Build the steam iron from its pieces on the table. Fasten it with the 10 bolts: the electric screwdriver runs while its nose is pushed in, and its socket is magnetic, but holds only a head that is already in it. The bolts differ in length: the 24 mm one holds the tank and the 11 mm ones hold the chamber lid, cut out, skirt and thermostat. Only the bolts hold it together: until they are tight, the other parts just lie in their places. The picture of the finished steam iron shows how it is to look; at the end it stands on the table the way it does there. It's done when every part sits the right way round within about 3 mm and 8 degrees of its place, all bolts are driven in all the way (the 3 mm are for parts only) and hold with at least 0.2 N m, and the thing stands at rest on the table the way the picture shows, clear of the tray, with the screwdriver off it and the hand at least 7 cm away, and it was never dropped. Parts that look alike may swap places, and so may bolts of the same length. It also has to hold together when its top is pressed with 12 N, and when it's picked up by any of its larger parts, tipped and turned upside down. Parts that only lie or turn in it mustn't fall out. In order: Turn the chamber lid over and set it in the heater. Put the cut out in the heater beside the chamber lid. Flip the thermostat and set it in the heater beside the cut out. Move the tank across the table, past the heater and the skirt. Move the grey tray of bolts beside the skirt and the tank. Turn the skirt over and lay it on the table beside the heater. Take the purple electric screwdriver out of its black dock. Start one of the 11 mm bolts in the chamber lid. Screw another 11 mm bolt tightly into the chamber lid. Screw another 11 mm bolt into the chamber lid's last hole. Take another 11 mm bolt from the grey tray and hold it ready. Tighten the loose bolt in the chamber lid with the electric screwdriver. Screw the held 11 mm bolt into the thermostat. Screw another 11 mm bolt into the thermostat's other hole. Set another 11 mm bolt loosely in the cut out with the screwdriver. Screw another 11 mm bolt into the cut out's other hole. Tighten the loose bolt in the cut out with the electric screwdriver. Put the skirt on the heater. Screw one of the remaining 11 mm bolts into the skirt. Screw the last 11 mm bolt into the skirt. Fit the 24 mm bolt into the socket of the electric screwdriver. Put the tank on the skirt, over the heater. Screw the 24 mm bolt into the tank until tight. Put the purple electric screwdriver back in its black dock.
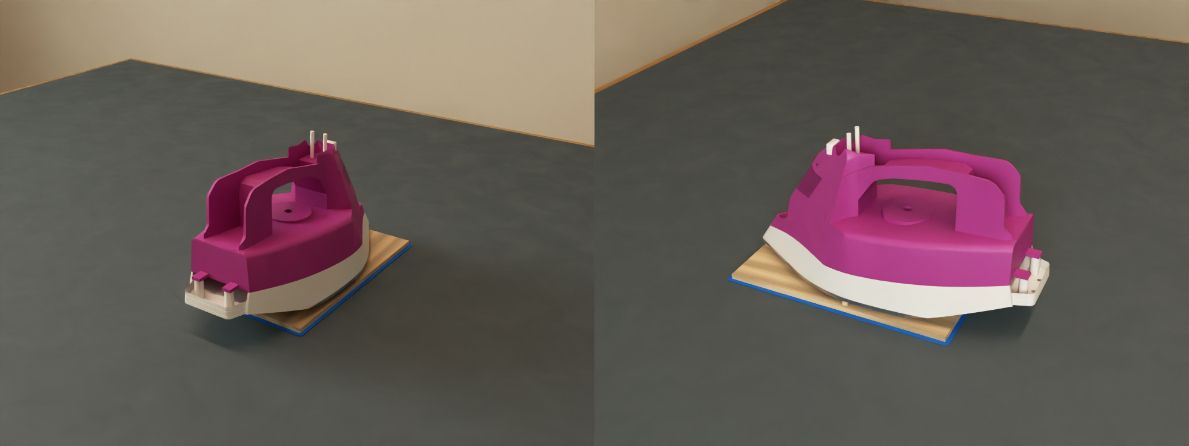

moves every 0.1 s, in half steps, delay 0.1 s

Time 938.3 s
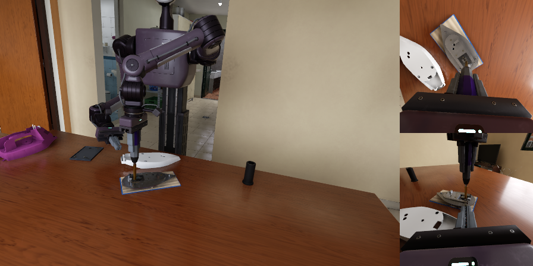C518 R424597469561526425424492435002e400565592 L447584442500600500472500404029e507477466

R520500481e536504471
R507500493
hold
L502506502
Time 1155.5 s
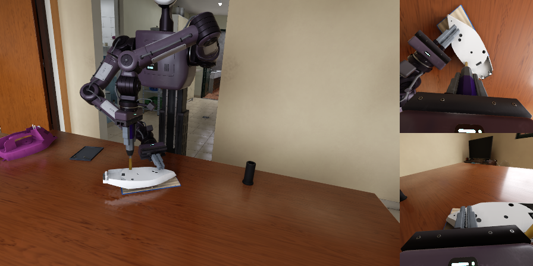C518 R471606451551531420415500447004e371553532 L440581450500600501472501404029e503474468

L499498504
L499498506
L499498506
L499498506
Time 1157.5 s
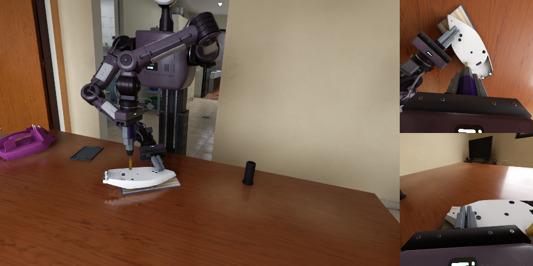C518 R471608452551530419415500447004e372553532 L440581450500600500472500404029e503474468

R497522506 L500502502
L500504500
L500506500
hold
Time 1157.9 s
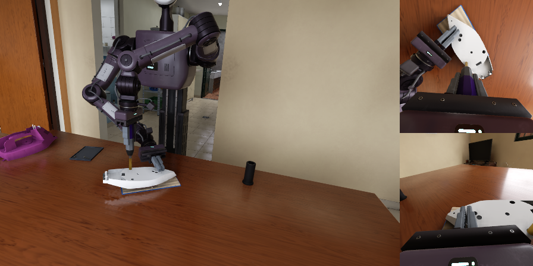C518 R471608452551528419415500447004e373554532 L440581450500600500472500404029e503475468

L500504502
L500504502
hold
hold
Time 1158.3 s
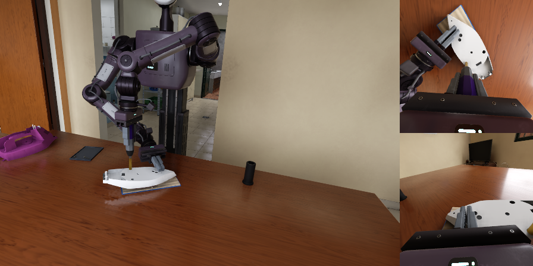C518 R471608452551528419415500447004e373554532 L440582450500600500472500404029e503475468

hold
hold
hold
hold
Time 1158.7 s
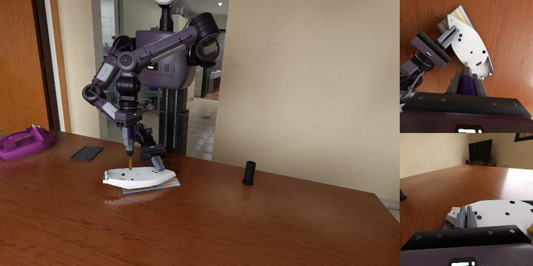C518 R471608452551528419415500447004e373554532 L440582450500600500472500404029e503475467

hold
hold
hold
hold
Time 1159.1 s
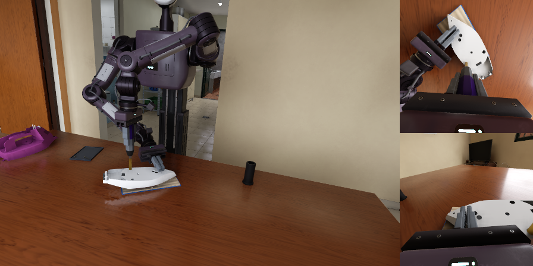C518 R471608452551528419415500447004e373554532 L440582450500600500472500404029e503475468

hold
hold
hold
hold
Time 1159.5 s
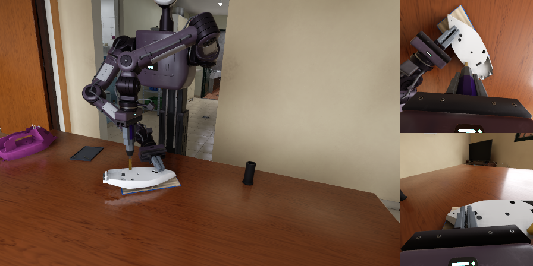C518 R471608452551528419415500447004e373554532 L440582450500600500472500404029e503475468

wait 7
L500502502
L500496502
L500494502
hold
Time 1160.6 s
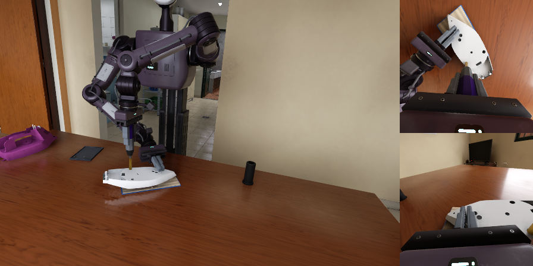C518 R471608452551528419415500447004e373554532 L440581451500600500472500404029e503475468

R497520506
R497514504 L500496502
R497508504
R497502504
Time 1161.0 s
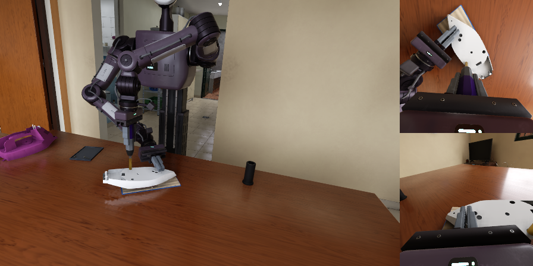C518 R471608452551529419415500447004e373554532 L440581450500600500472500404029e503475468

R499498504
R500494502
R500492502
R500494502
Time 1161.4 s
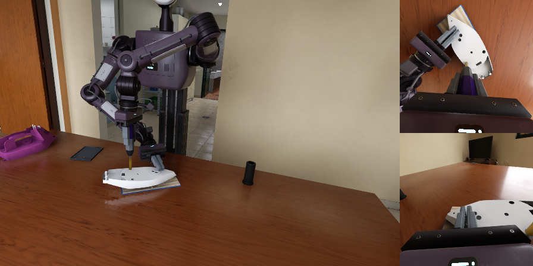C518 R471608452551531420415500447004e372553532 L440581450500600500472500404029e503475468

hold
hold
L500496502
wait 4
R500502502
R499510504
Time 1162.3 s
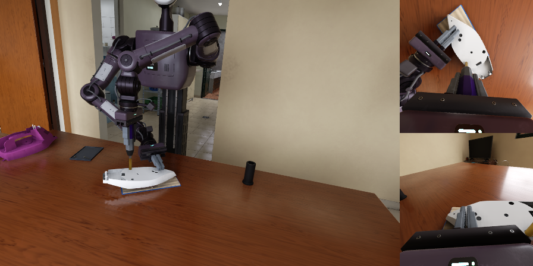C518 R471607452551531420415500447004e372553532 L440581450500600500472500404029e503475468

R499514504 L500498502e492498503
R499514504 L500500502
R497518506 L500502502
L500504502
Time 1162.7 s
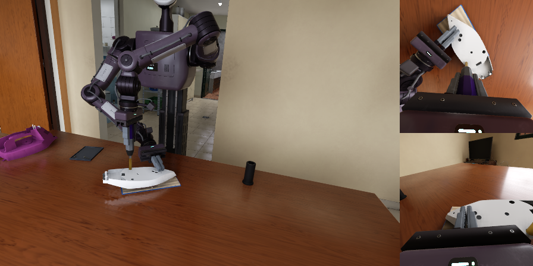C518 R471608452551530419415500447004e372554532 L440581450500600500472500404029e503474468

L500506500
hold
hold
L502506502
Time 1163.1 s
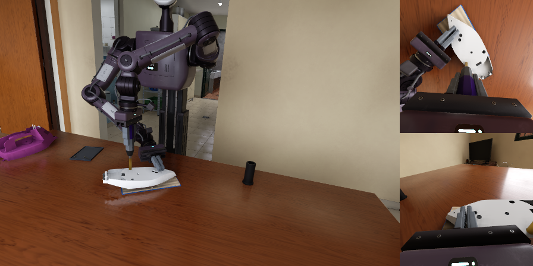C518 R471608452551529419415500447004e372554532 L440582450500600500472500404029e502474468

hold
hold
hold
hold
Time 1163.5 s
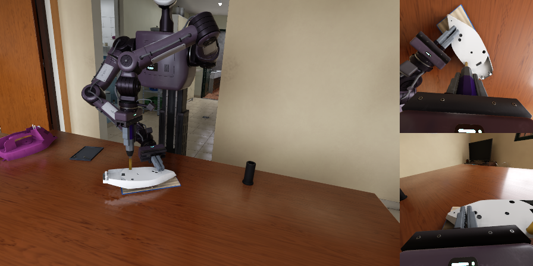C518 R471608452551529419415500447004e372555532 L440582450500600500472500404029e503475468

L500504502
R497518504
hold
hold
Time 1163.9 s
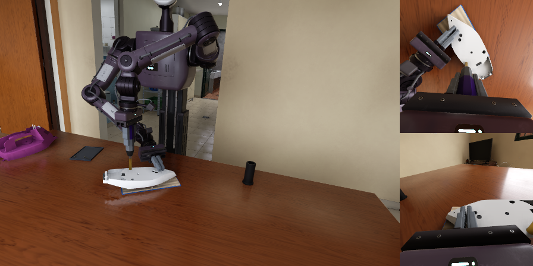C518 R471608452551529419415500447004e372555532 L440582450500600500472500404029e502475468

hold
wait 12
L500500502
L500496502
L500496502
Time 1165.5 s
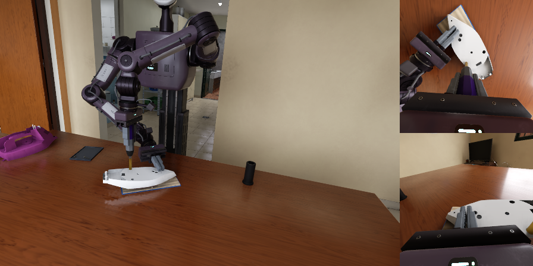C518 R471608452551529419415500447004e373555532 L440582450500600500472500404029e502474468

L500496502
R497514504
R498506502
R498500502
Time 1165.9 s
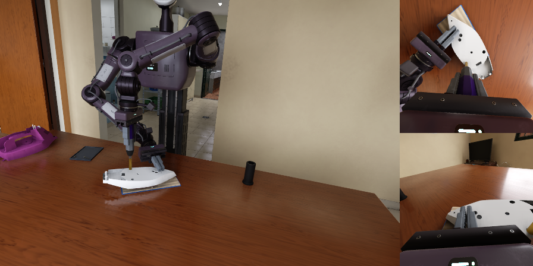C518 R471608452551529419415500447004e372555532 L440582450500600500472500404029e503474468

R498494500
R500490500 L500496502
hold
hold
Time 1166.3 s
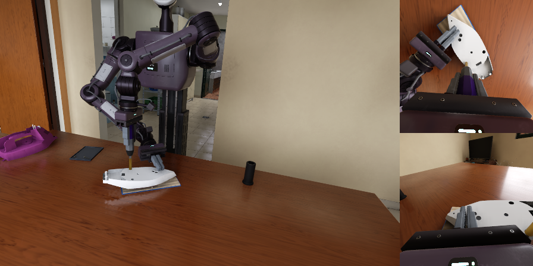C518 R471607452551531420415500447004e371554532 L440582450500600500472500404029e503474468

hold
hold
hold
hold
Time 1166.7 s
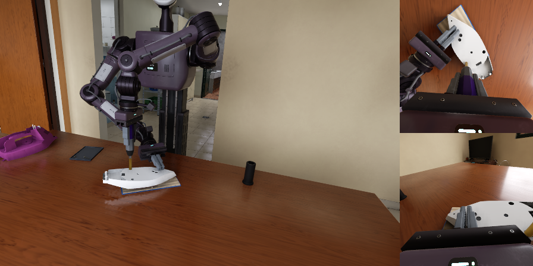C518 R471607452551531420415500447004e371554532 L440582450500600500472500404029e503474468

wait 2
R501502504
R501508504
R501512504 L500498502
R499512504
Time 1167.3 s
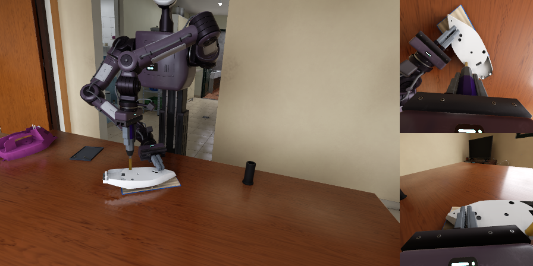C518 R471608452551531420415500447004e372554532 L440582450500600500472500404029e503474468

R499516504
R499520506 L500500502
R497522506 L500502502
L500504502
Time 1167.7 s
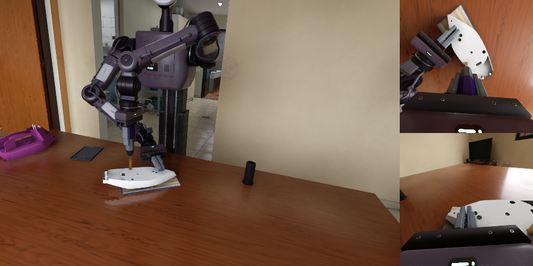C518 R471608452551529419415500447004e373555532 L440582450500600500472500404029e503474468

R495524505 L500506500
hold
hold
L502506502
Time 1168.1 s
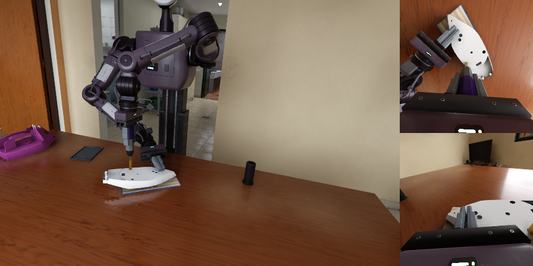C518 R471608452551528419415500447004e373555533 L440582450500600500472500404029e502475468

hold
hold
hold
L500504502
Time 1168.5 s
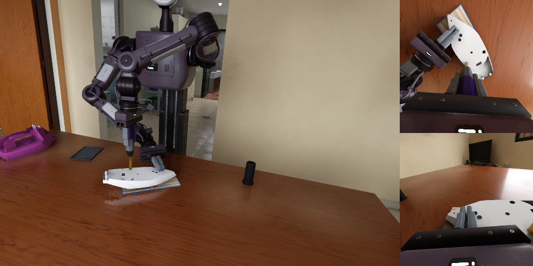C518 R471608452551528419415500447004e373555533 L440582450500600500472500404029e503475468

hold
hold
hold
R502500500500500500500 L502498500
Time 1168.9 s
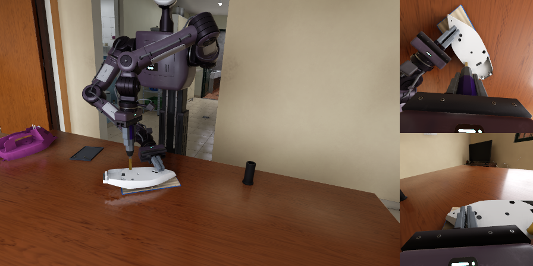C518 R471608452551527419415500447004e373555533 L440582450500600500472500404029e502475468

hold
hold
hold
R498500502
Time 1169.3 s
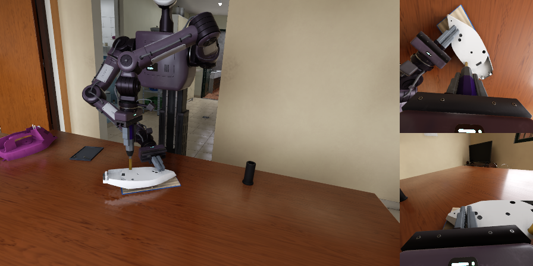C518 R471608452552527419415500447004e373555533 L440582450500600501472501404029e503475468

hold
hold
hold
hold
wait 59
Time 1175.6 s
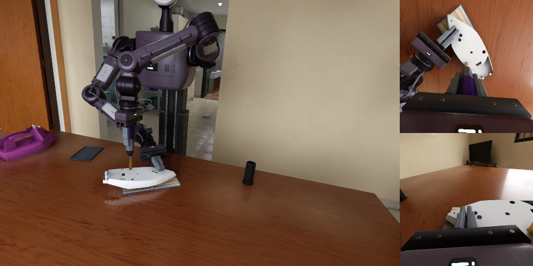C518 R471608452551527419415500447004e373555533 L440582450500600500472500404029e503474468

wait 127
R498494502
R495482507
R486472518
R477470535
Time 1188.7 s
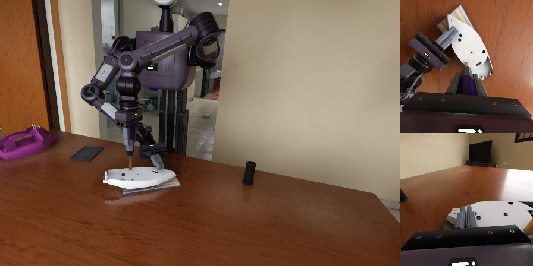C518 R470606453551527419415500447004e371554533 L440582450500600501472501404029e503474468

R468474549
R467474553
R474478544
R482482533
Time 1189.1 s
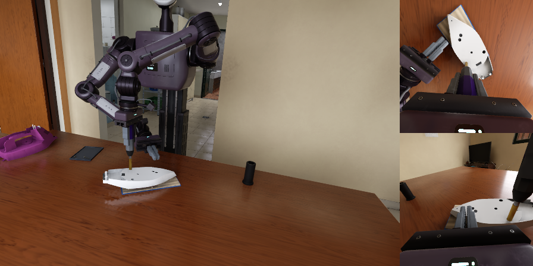C518 R463600463551528419415500447004e362552538 L440582450500600500472500404029e503474468

R480490517500498500504
R466496501502496502500
R446500489504494503506
R429502481506490503500
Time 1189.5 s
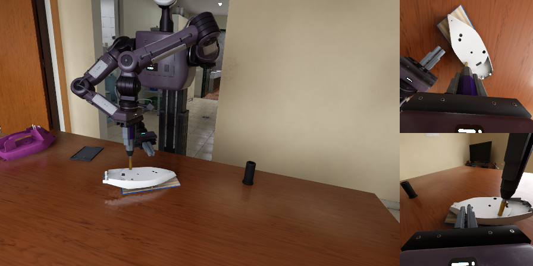C518 R457599465553529420417500445004e356548541 L440582450500600500472500404029e503474468

R420502472507488505509
R416498463507486507500
R425498452509486507508 L500500502
R435500438509486507500e479450477
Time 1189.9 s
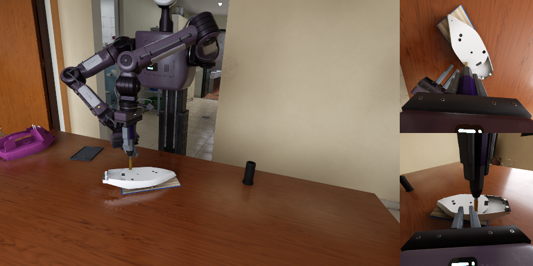C518 R439599458558535427422500438015e344537542 L440582450500600500472500404029e503474468

R448502426507486507500
R459502421507486509500
R471500419507486509500
R481500422507488507500
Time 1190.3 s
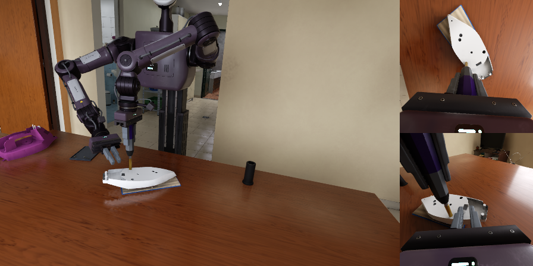C518 R428599441563543436429500430015e342528536 L440582450500600500472501404029e503474468

R491498435505492505505
R494498454503494504500
R497500474
R499500490502500502500
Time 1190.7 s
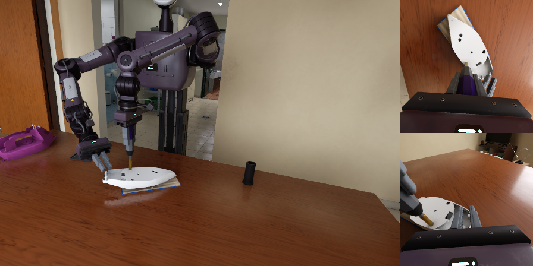C518 R426600428566547441434500425017e347526526 L440582450500600500472501404029e503474468

R502498500500500502497
R500498502
R500500502500500500500
R500500502500500500496
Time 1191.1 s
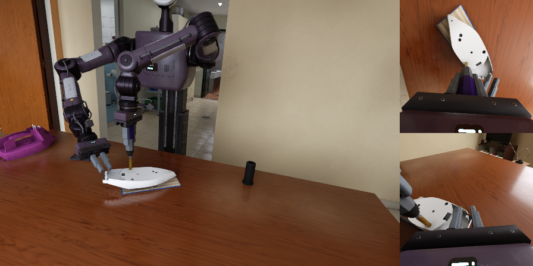C518 R426600428566547442434500425017e348526525 L440582450500600500472500404029e503474468

hold
hold
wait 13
R502506502
R504518501
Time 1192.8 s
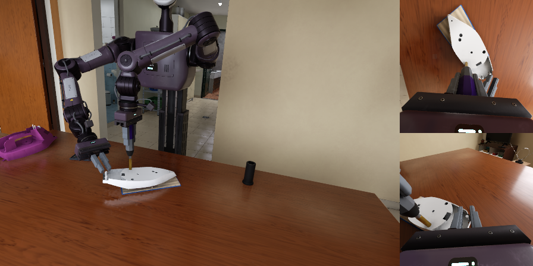C518 R426600428566547441434500425016e348526525 L440582450500600500472500404029e503474468

R504522501
R502518502
R502516502
R500514502
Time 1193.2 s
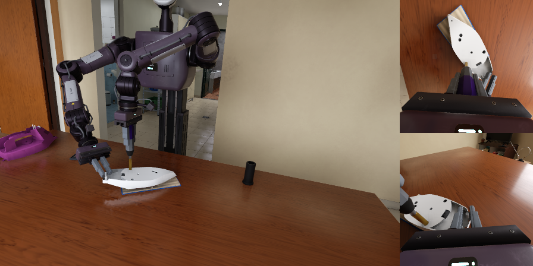C518 R426604428566547442434500425016e350528525 L440582450500600500472500404029e503474468

R500508502
hold
R502500502
R502498502500500500485
hold
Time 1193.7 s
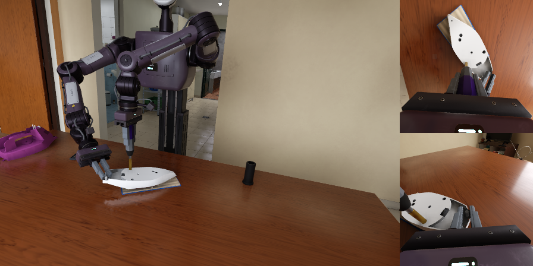C518 R426606428566547442434500425016e351529524 L440582450500600500472500404029e503474468

R500498500
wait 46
R502498502500500500500
hold
hold
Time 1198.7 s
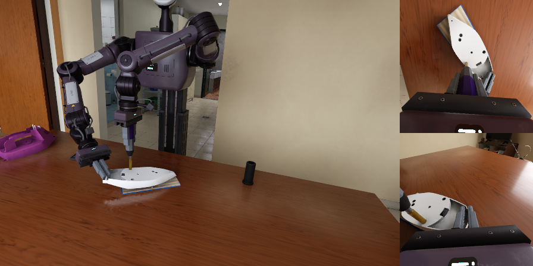C518 R426606427566547442434500425007e351529524 L440582450500600500472500404029e503474468

hold
hold
hold
hold
hold
hold
hold
hold
hold
hold
hold
hold
hold
hold
hold
hold
hold
hold
hold
hold
hold
hold
hold
hold
hold
hold
hold
hold
hold
hold
hold
hold
hold
hold
hold
hold
hold
hold
hold
hold
hold
hold
hold
hold
hold
hold
hold
hold
hold
hold
hold
hold
hold
hold
hold
hold
hold
hold
hold
hold
hold
hold
hold
hold
hold
hold
hold
hold
hold
hold
hold
hold
hold
hold
hold
hold
R502500502
R504500501
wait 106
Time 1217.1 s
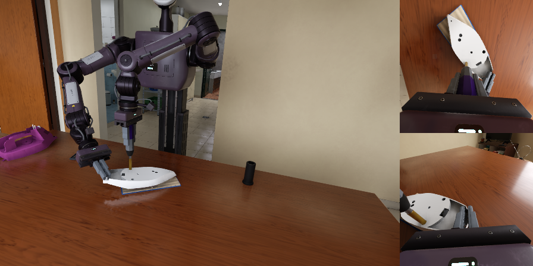C518 R426606427566547442434500425007e351529524 L440582450500600500472500404029e503474468

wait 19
L502502502
L502504502
L502506502
L502508502
L502508502
L500508502
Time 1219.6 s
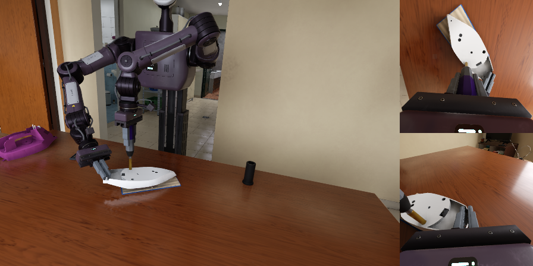C518 R426606427566547441433500425007e351529524 L440582450500600500472500404029e503475468

L500508502
hold
hold
hold
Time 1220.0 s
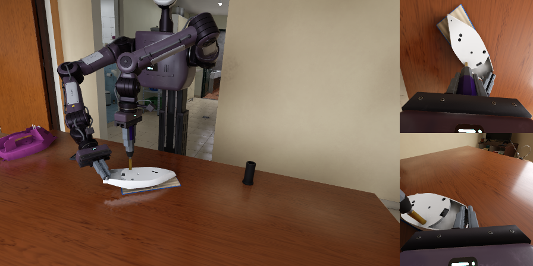C518 R426606427566547442433500425007e351529524 L440583450500600500472500404029e503475468

hold
L502508502
hold
hold
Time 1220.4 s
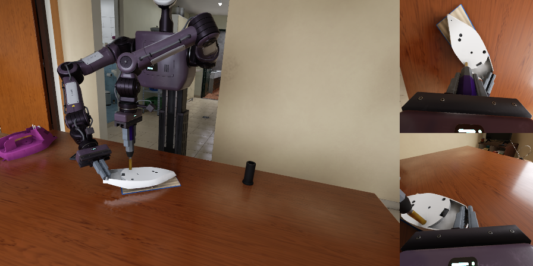C518 R426606427566547442434500425007e351529524 L440583450500600500472500404029e503475468

hold
hold
hold
L502508502
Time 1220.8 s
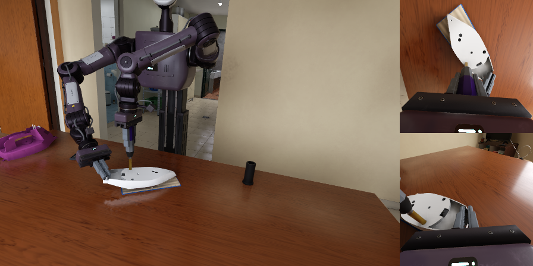C518 R426606427566547442434500425007e351529524 L440583450500600500472500404029e503475468

hold
hold
hold
hold
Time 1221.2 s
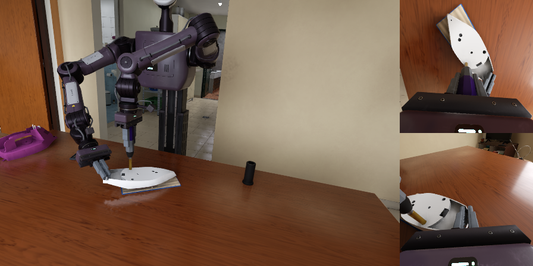C518 R426606427566547442433500425007e351529524 L440583450500600500472500404029e503475468

hold
L500508502
hold
L502508502498500500500
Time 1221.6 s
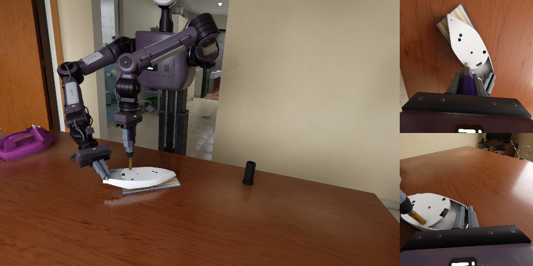C518 R426606427566547442433500425007e351529524 L440583450500600500472501404029e503475468

hold
L502508502
hold
hold
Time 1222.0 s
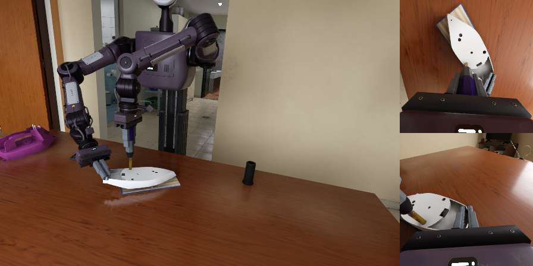C518 R426606427566547442434500425007e351529524 L440583450501600500472500404029e502476468

hold
hold
hold
hold
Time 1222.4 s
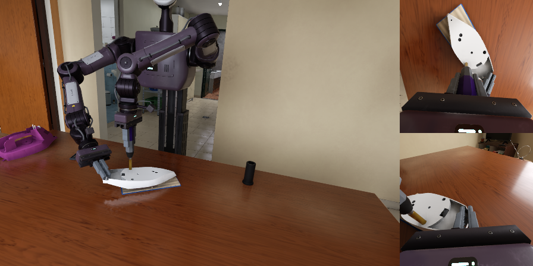C518 R426606427566547442433500425007e351529524 L440583450500600500472500404029e502476468

hold
hold
hold
hold
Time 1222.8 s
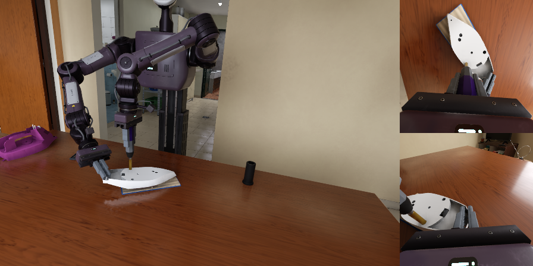C518 R426606427566547442433500425007e351529524 L440583450500600500472500404029e502476468

hold
hold
hold
hold
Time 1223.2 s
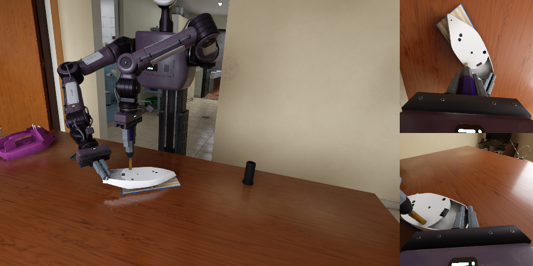C518 R426606427566547442433500425007e351529524 L440583450500600500472500404029e502476468

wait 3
L502506502
L502502502
L502498502
L502498502
L502500502
L502500500
